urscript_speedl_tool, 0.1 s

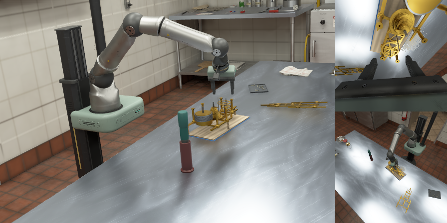R 192 525 1764, 8 92 38, -97 -2 24, 68. Base. Camera 1443, -3 32 95, 100 9 0

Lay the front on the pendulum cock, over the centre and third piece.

speedl(in_tool([0.000, -0.004, -0.016, 0.00, 0.00, 0.00]), a=5)
rq_move(98)
set_base([0.000, 0.000, 0.00])
